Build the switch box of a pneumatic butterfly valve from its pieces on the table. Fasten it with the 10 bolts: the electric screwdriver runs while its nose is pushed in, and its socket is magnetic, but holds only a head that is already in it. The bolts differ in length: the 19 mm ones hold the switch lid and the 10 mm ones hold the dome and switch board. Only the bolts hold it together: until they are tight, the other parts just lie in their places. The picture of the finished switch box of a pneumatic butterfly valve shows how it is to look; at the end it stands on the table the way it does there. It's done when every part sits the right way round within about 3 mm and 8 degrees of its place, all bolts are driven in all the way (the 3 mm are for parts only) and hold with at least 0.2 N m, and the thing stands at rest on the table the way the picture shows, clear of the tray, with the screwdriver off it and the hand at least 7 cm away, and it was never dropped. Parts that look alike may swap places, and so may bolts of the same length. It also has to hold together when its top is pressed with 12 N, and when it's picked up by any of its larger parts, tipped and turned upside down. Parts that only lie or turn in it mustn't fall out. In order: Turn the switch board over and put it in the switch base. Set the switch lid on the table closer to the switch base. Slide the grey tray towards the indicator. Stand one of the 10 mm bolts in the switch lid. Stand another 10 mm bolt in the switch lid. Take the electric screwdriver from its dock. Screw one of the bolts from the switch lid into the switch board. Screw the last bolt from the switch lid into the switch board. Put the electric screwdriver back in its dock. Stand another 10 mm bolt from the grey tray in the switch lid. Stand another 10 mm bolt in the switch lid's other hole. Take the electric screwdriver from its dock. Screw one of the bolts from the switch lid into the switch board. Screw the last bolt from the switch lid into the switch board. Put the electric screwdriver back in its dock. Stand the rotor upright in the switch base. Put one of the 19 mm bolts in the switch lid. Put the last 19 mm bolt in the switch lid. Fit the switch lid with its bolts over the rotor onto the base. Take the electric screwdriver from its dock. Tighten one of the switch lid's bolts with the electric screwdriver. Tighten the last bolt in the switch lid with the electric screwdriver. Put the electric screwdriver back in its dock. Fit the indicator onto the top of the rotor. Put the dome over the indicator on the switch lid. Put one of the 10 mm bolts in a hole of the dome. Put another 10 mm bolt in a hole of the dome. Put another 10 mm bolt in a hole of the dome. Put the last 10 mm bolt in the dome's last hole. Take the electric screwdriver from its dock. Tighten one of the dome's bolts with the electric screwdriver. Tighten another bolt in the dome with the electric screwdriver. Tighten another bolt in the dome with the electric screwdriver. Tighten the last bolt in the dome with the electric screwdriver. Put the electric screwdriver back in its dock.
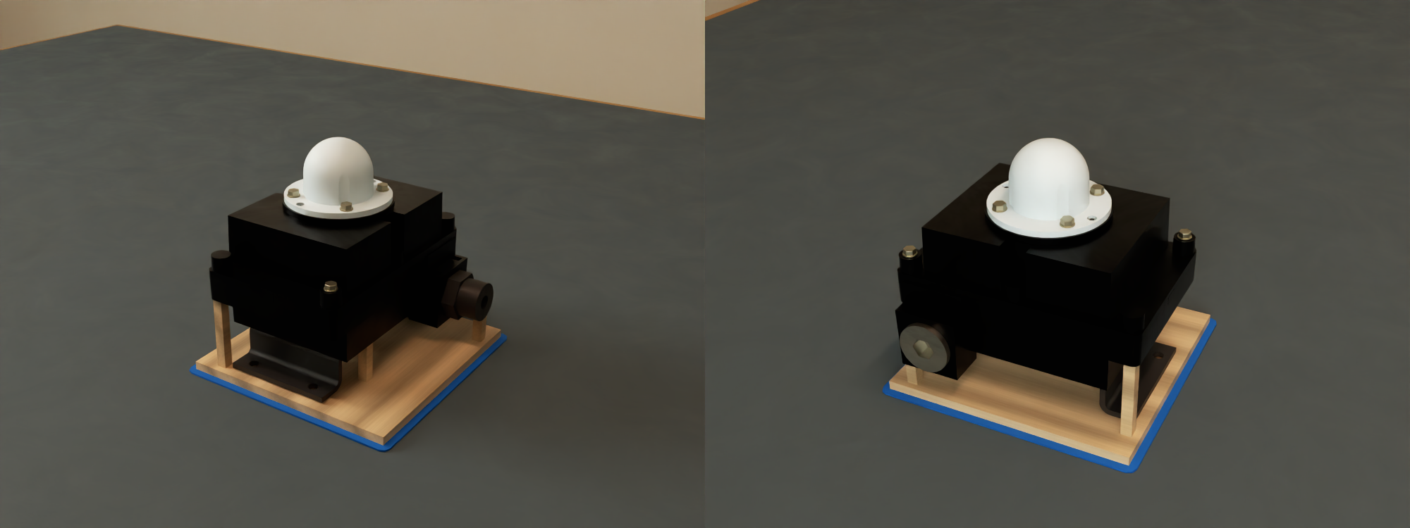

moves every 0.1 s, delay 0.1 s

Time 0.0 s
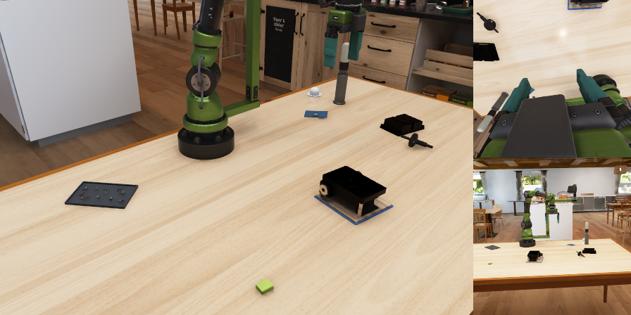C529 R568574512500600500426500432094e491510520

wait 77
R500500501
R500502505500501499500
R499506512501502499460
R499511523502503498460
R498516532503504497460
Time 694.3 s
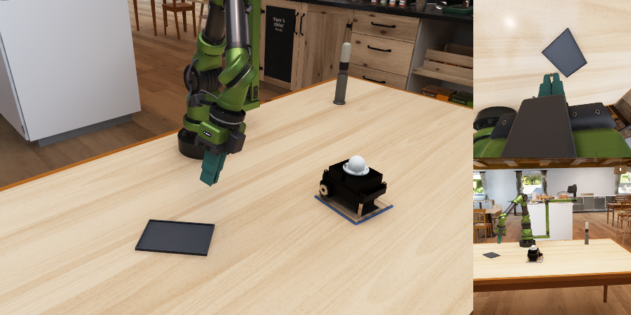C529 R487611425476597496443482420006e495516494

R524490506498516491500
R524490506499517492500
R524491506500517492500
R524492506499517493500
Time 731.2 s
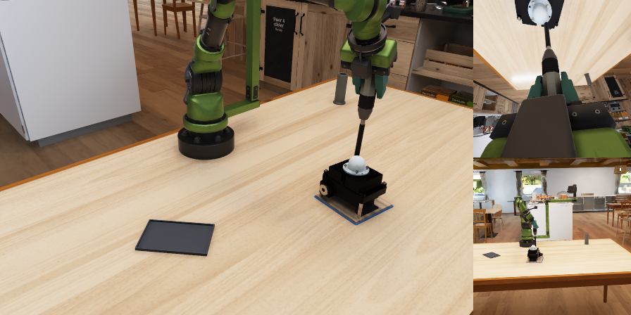C529 R572573457530584544417500556035e496522482

R495492479
R495502478499500499500
R495509482
R497512489
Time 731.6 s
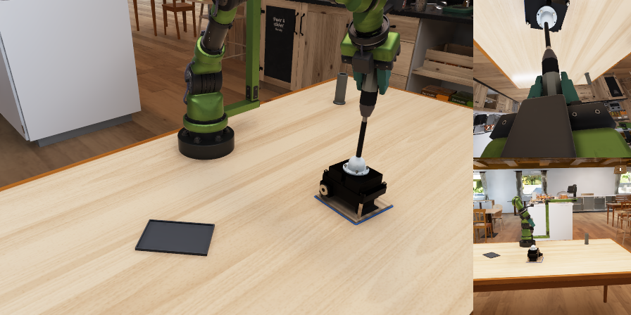C529 R570570449531584544417501556035e497526478

R498512496
R500509499
R500504500
R500502500
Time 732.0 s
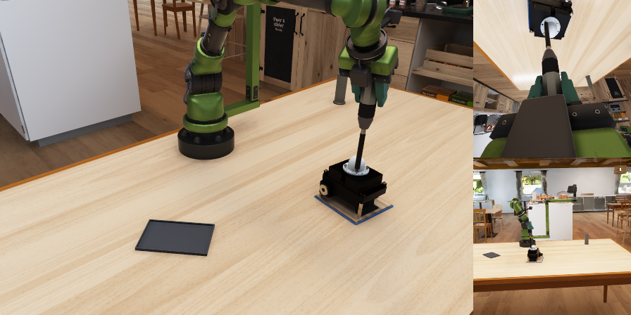C529 R570575446531584544417501556035e497527476

hold
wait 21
R500500500
R500501500
R500502500
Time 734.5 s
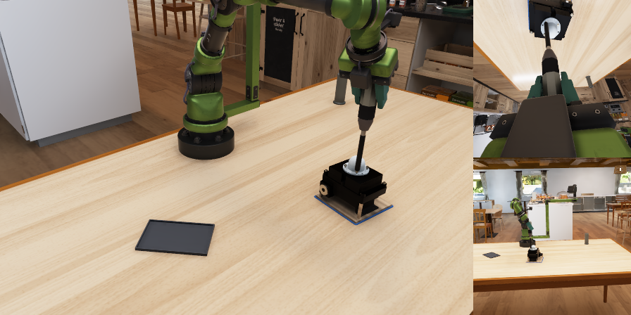C529 R570576446531584544417501556035e497527476

R500502500
R500503500
R500504500
R500505499
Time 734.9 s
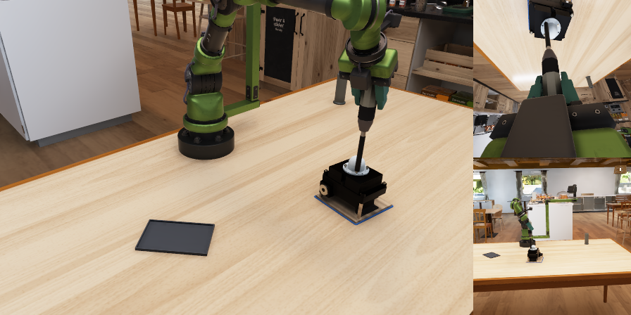C529 R570576446531585543417501556035e497527476

R500505499
R500505499
R500505500
R500504500500500499500
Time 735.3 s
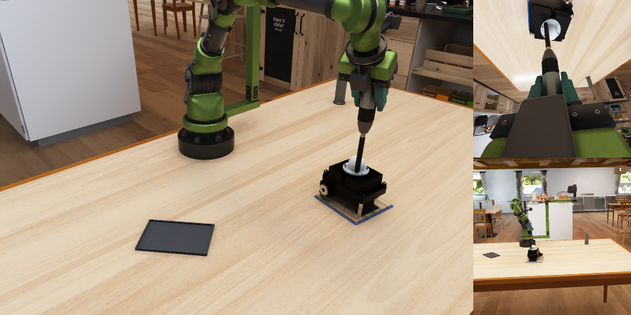C529 R570577446531584544417501556035e497527476

R500504500
R501505500
hold
hold
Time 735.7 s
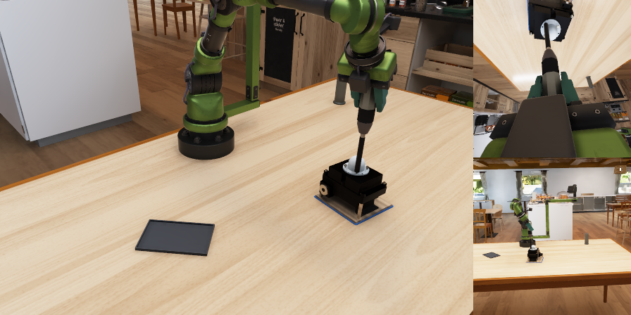C529 R570578446531584544417501556035e497527476

hold
R500505500
hold
hold
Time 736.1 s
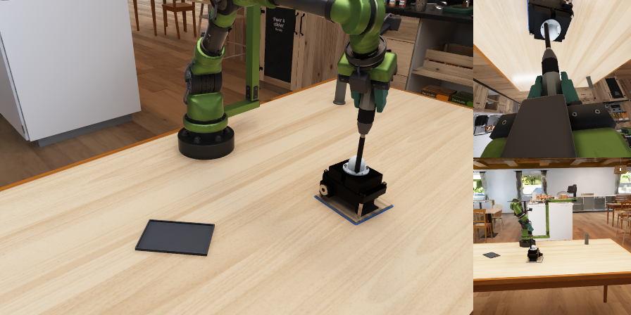C529 R570578446531584544417501556035e497527476

hold
hold
hold
R501505500
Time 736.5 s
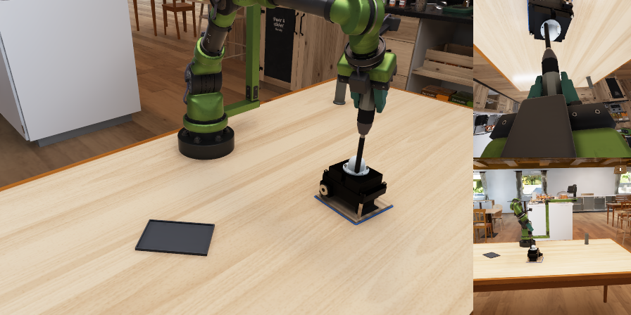C529 R569578446531584544417501556035e497527476

hold
hold
hold
hold
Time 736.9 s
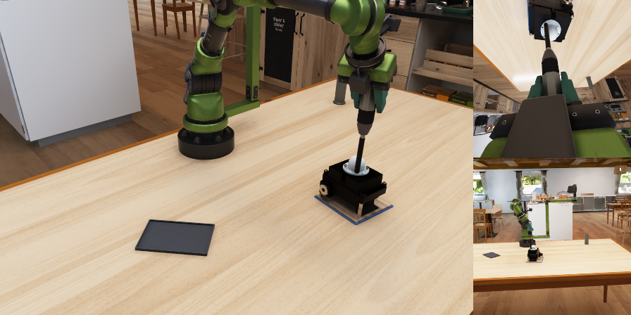C529 R570578446531584544417501556035e497527476

hold
hold
hold
R501505500
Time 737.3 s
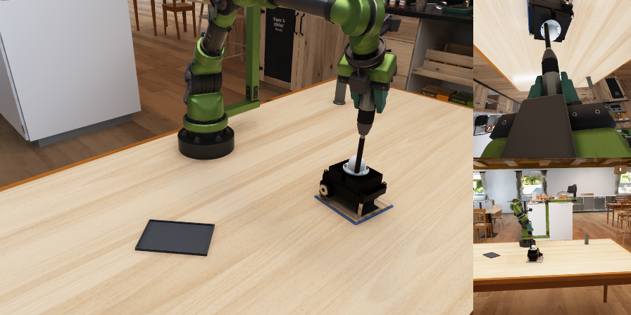C529 R570578446531584544417501556035e497527476

hold
hold
hold
hold
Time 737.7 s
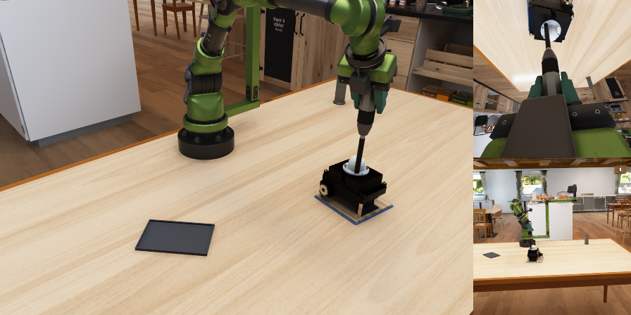C529 R570578446531584544417501556035e497527476

hold
hold
hold
R500504500
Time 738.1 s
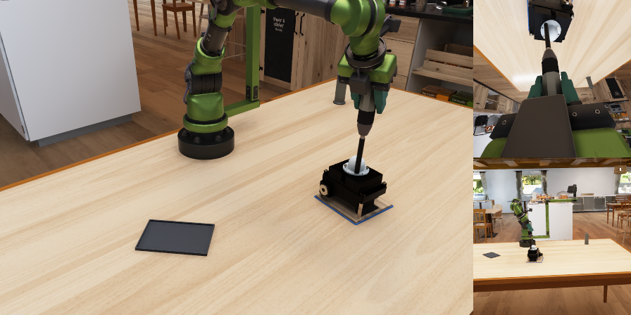C529 R570578446531584544417501556035e497527476

hold
hold
hold
R501504500
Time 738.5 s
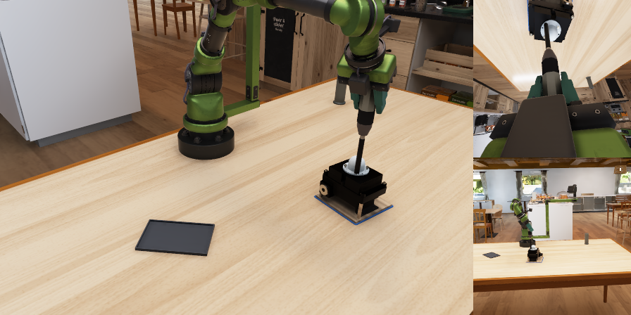C529 R570579446531584544417501556035e497527476

hold
hold
hold
hold
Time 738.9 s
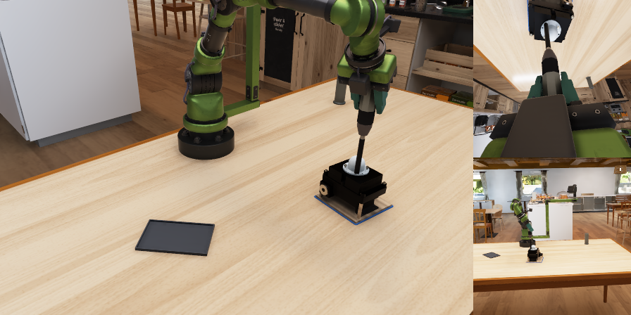C529 R570579446531584544417501556035e497527476

hold
R500504500
hold
hold
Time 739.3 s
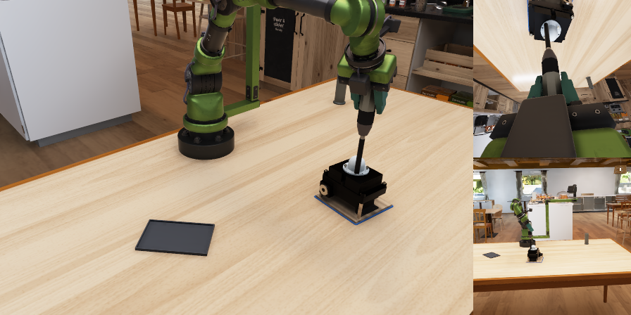C529 R570579446531584544417501556035e497527476

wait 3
R501502500
R501500500
R501500499
R500501499
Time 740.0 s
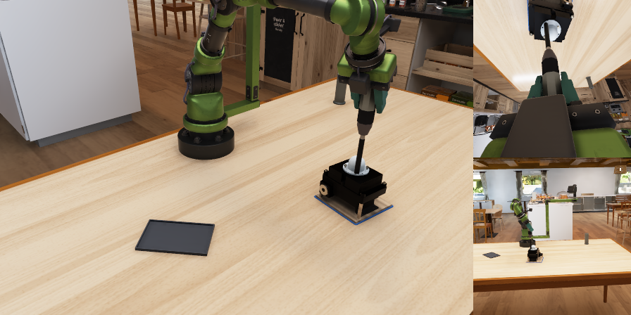C529 R570578446531584544417501556035e497527476

hold
hold
hold
hold
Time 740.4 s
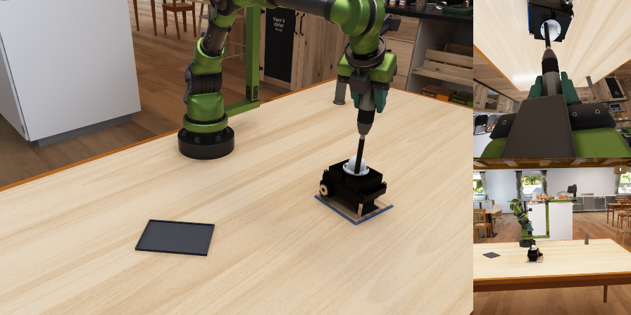C529 R570578446531584544417501556035e497527476

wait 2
R501500500
R501499500
R501495500
R500489500
R498483503
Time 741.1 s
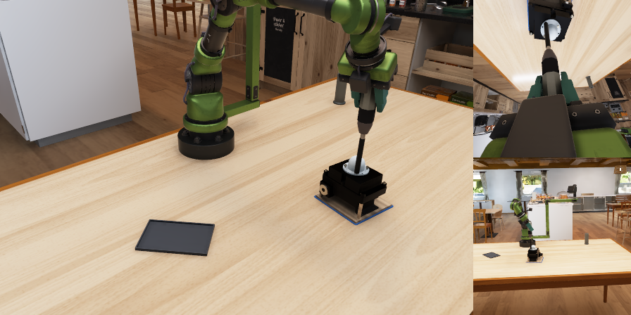C529 R570577446531584544417501556035e497527476

R495482506
R493486510
R492494513
R492503513
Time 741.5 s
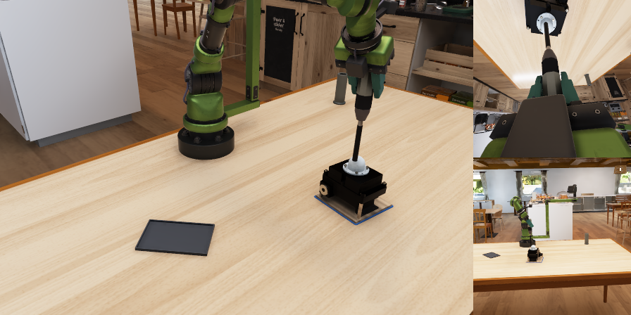C529 R567571449532584544417502556035e495524479

R493510511
R495511507
R499508503
R500504500500500500500
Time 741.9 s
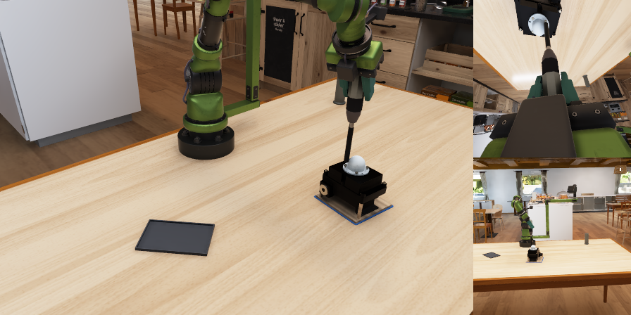C529 R565575453531584544417501556035e492521483

R500502499
hold
hold
hold
hold
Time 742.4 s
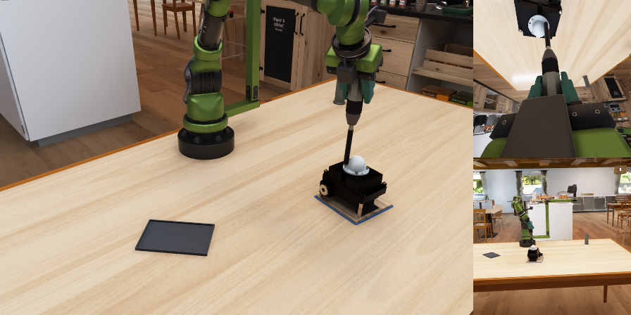C529 R565576453531584544417501556035e492521483

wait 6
R500500500
R500501500
R500501500
R500501500
R500502500
R500503500
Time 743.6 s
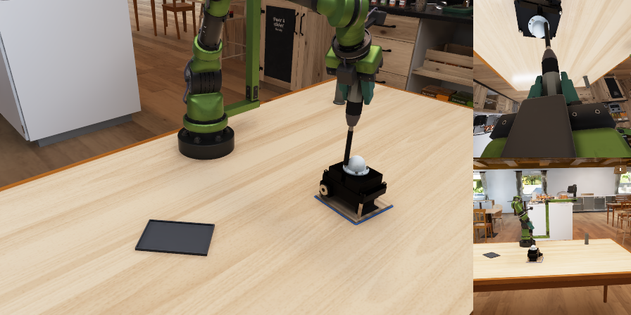C529 R565576453531584544418501557035e492521483

R500504500
R500505501
R500505501
hold
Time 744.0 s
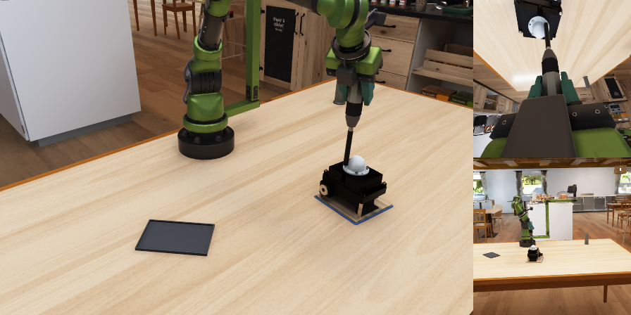C529 R565577453531585543418501557035e492521483

R500504500
R500504500
R500505500
hold
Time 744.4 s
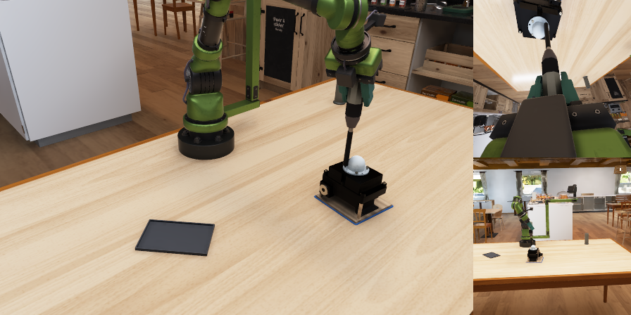C529 R565577453531584544418501557035e492521483

hold
R500505500
hold
hold
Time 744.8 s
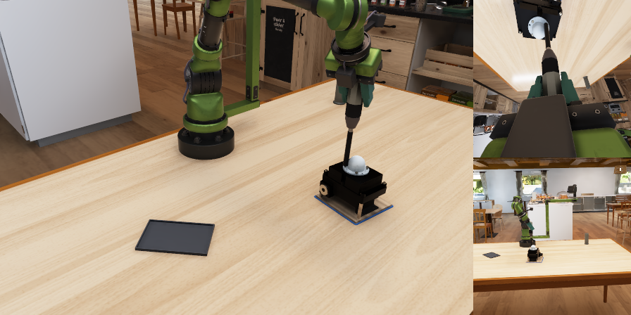C529 R565578453531584544418501557035e492521483

R500505500
hold
hold
hold
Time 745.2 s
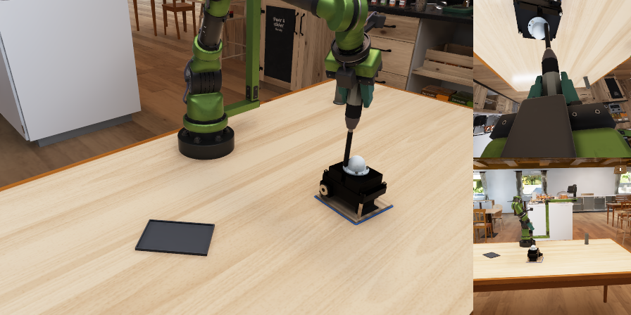C529 R565578453531584544418501557035e492521483

hold
hold
hold
hold
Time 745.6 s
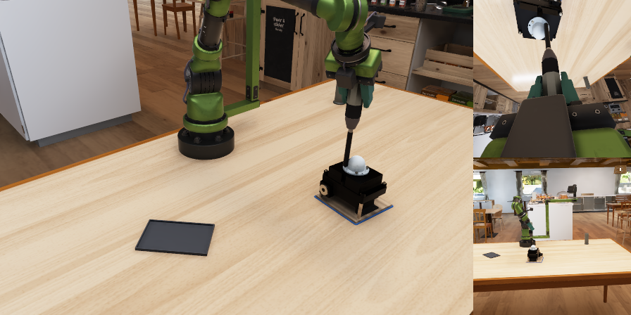C529 R565578453531584544418501557035e492521483

hold
hold
hold
R501505500
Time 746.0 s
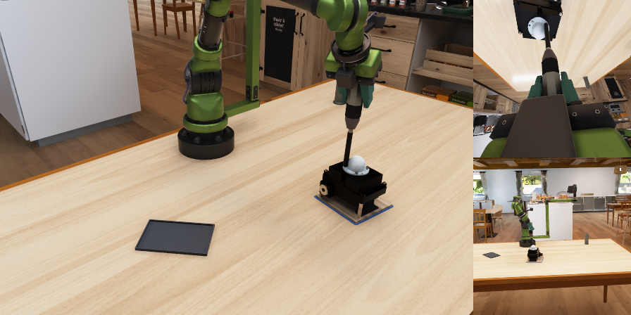C529 R565578453531584544418501557035e492521483

hold
R500504500
hold
hold
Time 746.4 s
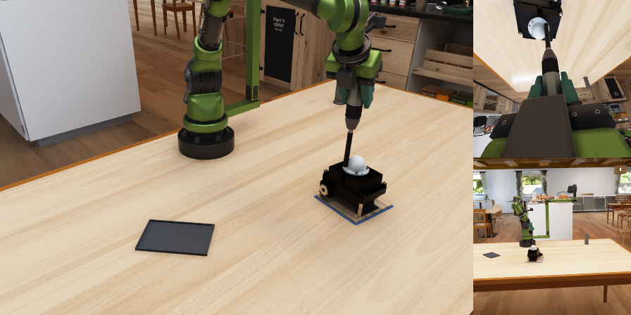C529 R565578453531585544417501557035e493521483

hold
hold
hold
R500504500
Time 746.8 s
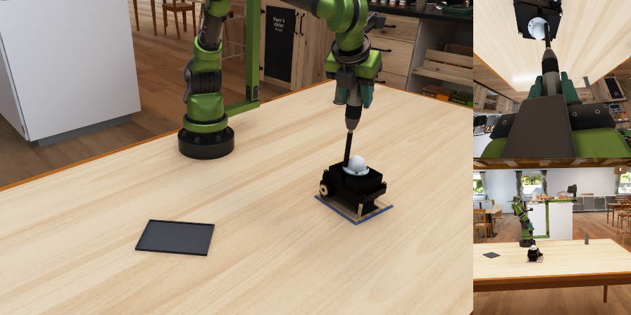C529 R565578453531584544418501557035e492521483

hold
hold
hold
hold
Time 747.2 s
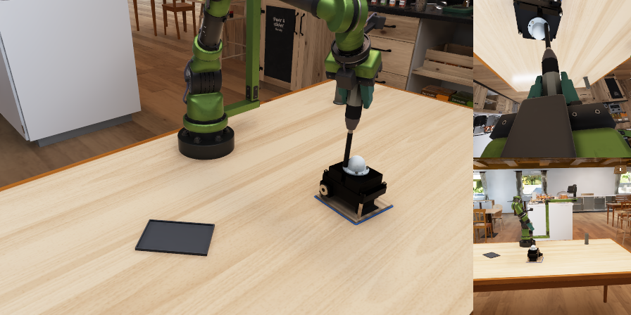C529 R565578453531584544418501557035e492521483

R500504500
hold
hold
R500504500
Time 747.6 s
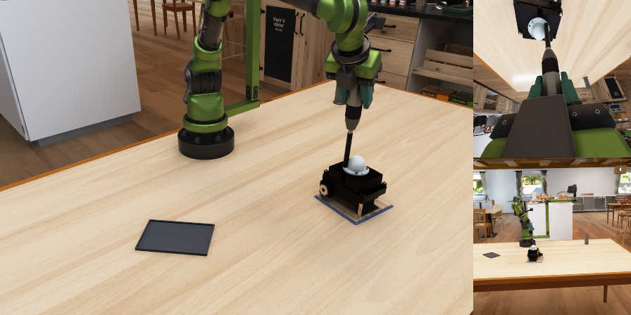C529 R565579453531584544417501557035e492521483

hold
R500504500
hold
hold
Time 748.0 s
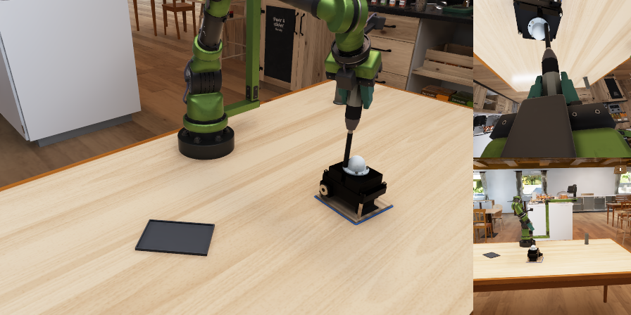C529 R565579453531584544417501556035e492521483

hold
R500504500
hold
R500505500
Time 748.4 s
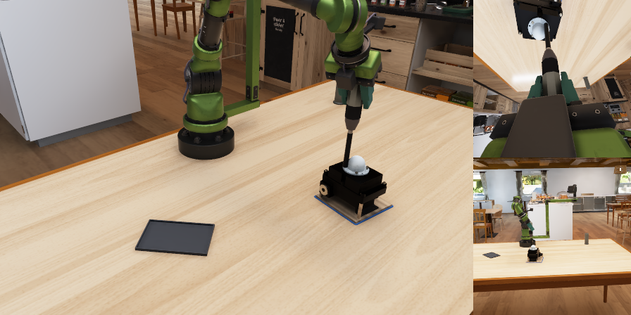C529 R565579453531584544417501556035e492521483

hold
R500504499
R500501499
R500500500
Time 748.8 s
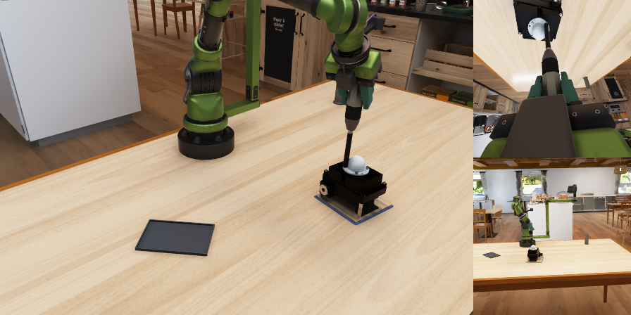C529 R565579453531584544417501556035e492521483

R500500500
R500500500
Re497501497
hold
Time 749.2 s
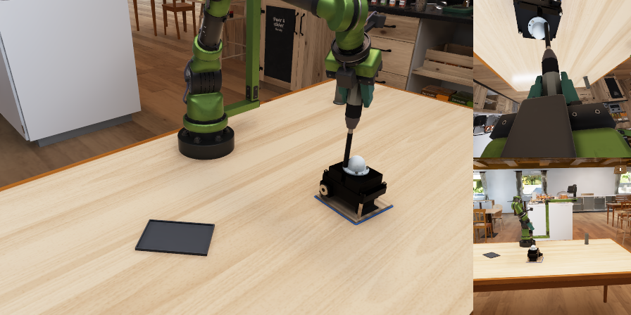C529 R565578453531584544417501556035e492521483

hold
hold
hold
hold
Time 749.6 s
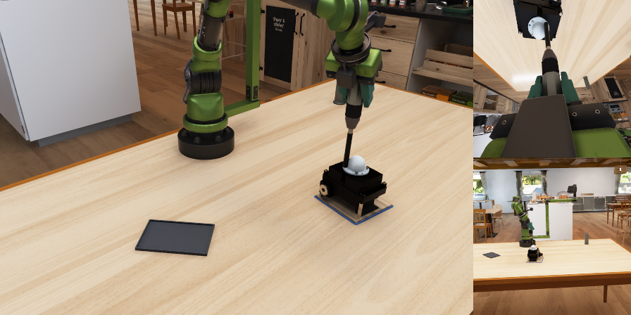C529 R565578453531584544417501556035e492521482

hold
R500499500
R499496500
R499491500
R500484500
R503480500
R508479499
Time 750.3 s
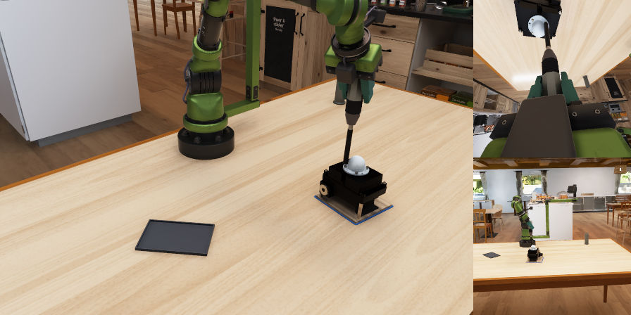C529 R565575453531584544418501557035e492521482

R515484497
R520492495
R521502495
R519510495
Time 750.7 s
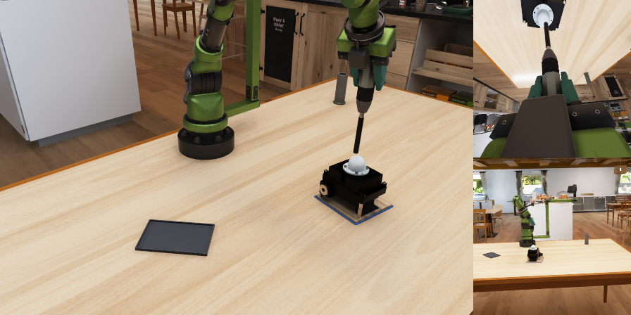C529 R570568452531584544417501556035e496524480

R513514497
R506514499
R502511500
R500506500
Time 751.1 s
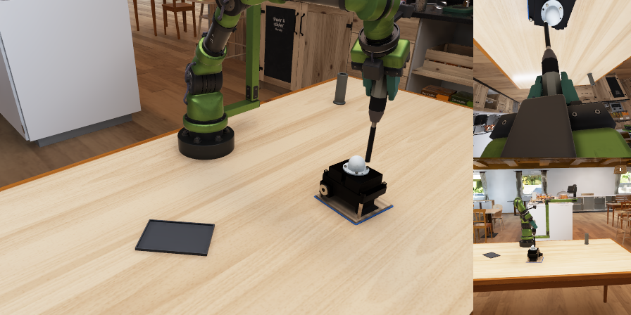C529 R576574451531584544417501556035e500527477

R500502500
R500500500
hold
hold
hold
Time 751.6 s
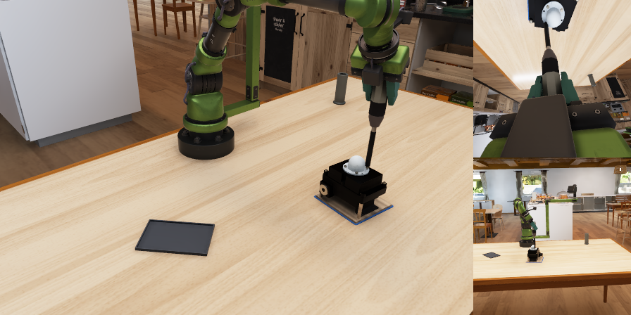C529 R576576451531584544418501557035e500527477

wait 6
R500500500
R500501500
R500502501
R501502501
R501502500
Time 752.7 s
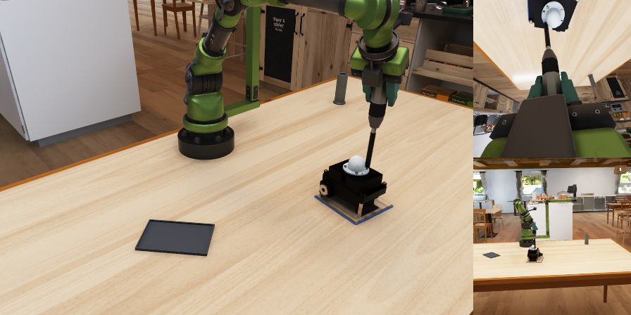C529 R577576451531584544418501557035e500527477

R500502500
R500502500
R500503499
R500504499
hold
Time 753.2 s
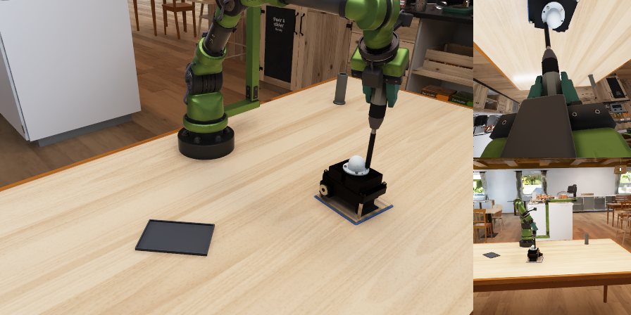C529 R577577451531584544418501557035e500528477

R500504500
hold
R500504500
hold
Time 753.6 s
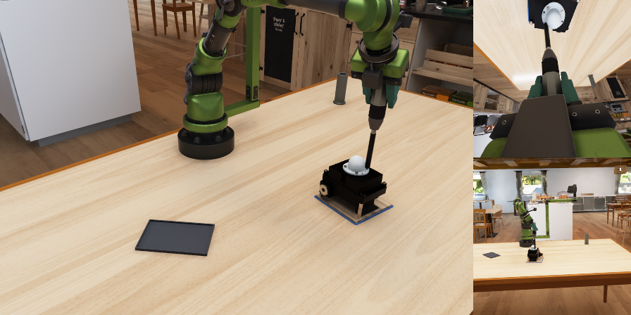C529 R577577451531584544418501557035e500528477

R500505500
hold
hold
hold
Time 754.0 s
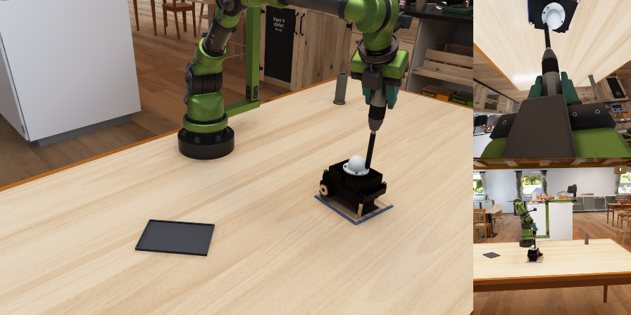C529 R577578451531584544418501557035e500527477

hold
R500505500
hold
hold
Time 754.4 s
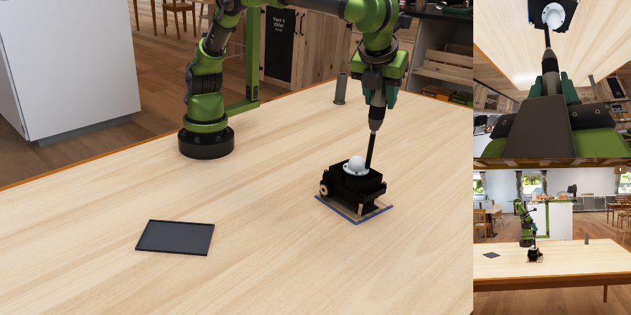C529 R577578451531585543418501557035e500527477

hold
hold
hold
hold
